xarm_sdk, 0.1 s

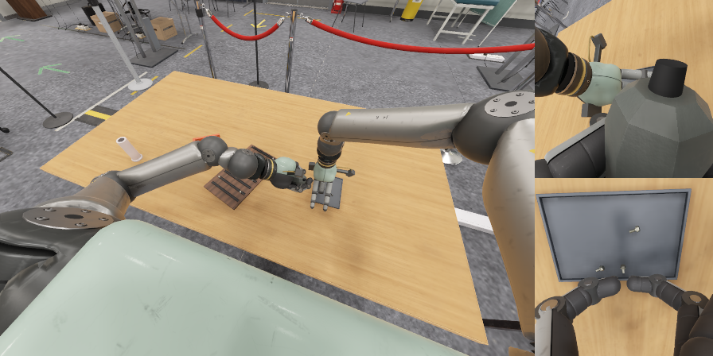R 561 -44 26, 1 -13 -99, -100 -7 0, 5, tips 0 -13 129, 23 102 129, 0 11 130, -23 102 129. L 474 12 168, 43 -74 -51, -81 -8 -58, 0, tips 0 4 140, 23 33 49, 0 18 74, -23 33 49. Base. Head 20 55. Camera 123 26 641, 54 20 -82, 35 -94 0
right.set_servo_cartesian([561.1, -44.1, 25.7, 180.0, -7.2, -85.8])
right.set_gripper_position(37)
right.move_thumb(0.0, -12.6, 129.0)
right.move_index(23.0, 102.2, 129.3)
right.move_middle(0.0, 10.6, 130.4)
right.move_ring(-23.0, 102.5, 129.4)
left.set_servo_cartesian([474.1, 12.1, 168.3, -131.3, -39.5, -120.5])
left.set_gripper_position(0)
left.move_thumb(0.0, 4.0, 139.6)
left.move_index(23.0, 33.0, 49.2)
left.move_middle(0.0, 17.6, 74.3)
left.move_ring(-23.0, 33.4, 48.8)
base.move(0.0, 0.0, 0.0)
head.move(20.3, 54.9)

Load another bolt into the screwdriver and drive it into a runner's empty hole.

right.set_servo_cartesian([561.1, -44.2, 23.7, 179.9, -7.2, -86.0])
right.set_gripper_position(38)
right.move_thumb(0.0, -12.1, 129.1)
right.move_index(23.0, 101.8, 129.7)
right.move_middle(0.0, 10.7, 130.3)
right.move_ring(-23.0, 102.0, 130.0)
left.set_servo_cartesian([530.8, 67.5, 194.2, -131.1, -52.9, -110.1])
left.move_thumb(0.0, -3.3, 137.1)
left.move_index(18.0, -12.0, 21.3)
left.move_middle(5.0, -11.4, 21.2)
left.move_ring(-18.0, -13.6, 19.9)
base.move(-0.1, 0.2, 0.0)
